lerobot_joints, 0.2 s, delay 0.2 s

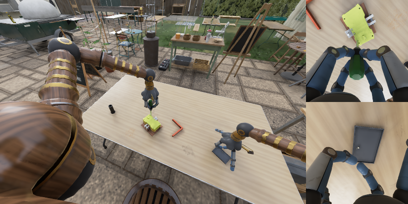R joints 59 83 -121 104 74 -62 -58, 600 -353 806, 0 0 -100, -32 95 0, 6, tips 0 -13 163, 146 0 157, 0 13 163, -146 0 158. L joints 51 105 -114 110 97 -61 46, 642 274 998, 0 -2 -100, -99 15 -1, 25, tips 0 22 178, 22 0 179, 0 -23 178, -22 0 178. Torso joints 391. Base. Head 23 46. Camera 112 31 1637, 64 27 -72, 38 -92 0
{"right_j1.pos": 59.4, "right_j2.pos": 83.2, "right_j3.pos": -121.1, "right_j4.pos": 103.9, "right_j5.pos": 74.0, "right_j6.pos": -62.0, "right_j7.pos": -58.2, "right_grip.pos": 3, "right_thumb_x.pos": 0.0, "right_thumb_y.pos": -12.7, "right_thumb_z.pos": 162.9, "right_index_x.pos": 145.9, "right_index_y.pos": 0.0, "right_index_z.pos": 157.4, "right_middle_x.pos": 0.1, "right_middle_y.pos": 12.7, "right_middle_z.pos": 162.7, "right_ring_x.pos": -145.7, "right_ring_y.pos": 0.2, "right_ring_z.pos": 157.5, "left_j1.pos": 50.6, "left_j2.pos": 105.1, "left_j3.pos": -114.3, "left_j4.pos": 109.8, "left_j5.pos": 97.4, "left_j6.pos": -61.5, "left_j7.pos": 45.5, "left_grip.pos": 13, "left_thumb_x.pos": 0.0, "left_thumb_y.pos": 22.0, "left_thumb_z.pos": 177.7, "left_index_x.pos": 22.0, "left_index_y.pos": 0.4, "left_index_z.pos": 178.6, "left_middle_x.pos": 0.2, "left_middle_y.pos": -22.6, "left_middle_z.pos": 178.0, "left_ring_x.pos": -22.2, "left_ring_y.pos": -0.1, "left_ring_z.pos": 178.3, "t1.pos": 391.4, "forward.pos": 0.0, "left.pos": 0.0, "turn_left.pos": 0.0, "pan.pos": 22.6, "tilt.pos": 45.8}

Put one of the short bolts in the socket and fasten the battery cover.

{"right_j1.pos": 59.4, "right_j2.pos": 83.2, "right_j3.pos": -121.1, "right_j4.pos": 103.9, "right_j5.pos": 74.0, "right_j6.pos": -62.0, "right_j7.pos": -58.2, "right_grip.pos": 3, "right_thumb_x.pos": 0.0, "right_thumb_y.pos": -12.6, "right_thumb_z.pos": 162.5, "right_index_x.pos": 146.0, "right_index_y.pos": 0.0, "right_index_z.pos": 157.3, "right_middle_x.pos": 0.1, "right_middle_y.pos": 12.2, "right_middle_z.pos": 162.5, "right_ring_x.pos": -145.6, "right_ring_y.pos": 0.2, "right_ring_z.pos": 158.0, "left_j1.pos": 50.6, "left_j2.pos": 105.0, "left_j3.pos": -114.3, "left_j4.pos": 109.9, "left_j5.pos": 97.2, "left_j6.pos": -61.4, "left_j7.pos": 45.6, "left_grip.pos": 5, "left_thumb_x.pos": 2.0, "left_thumb_y.pos": -4.0, "left_thumb_z.pos": 160.7, "left_index_x.pos": -16.1, "left_index_y.pos": 0.2, "left_index_z.pos": 152.6, "left_middle_x.pos": -0.3, "left_middle_y.pos": 15.4, "left_middle_z.pos": 151.0, "left_ring_x.pos": 16.8, "left_ring_y.pos": -0.1, "left_ring_z.pos": 149.3, "t1.pos": 391.6, "forward.pos": 0.0, "left.pos": 0.0, "turn_left.pos": 0.0, "pan.pos": 22.5, "tilt.pos": 45.8}
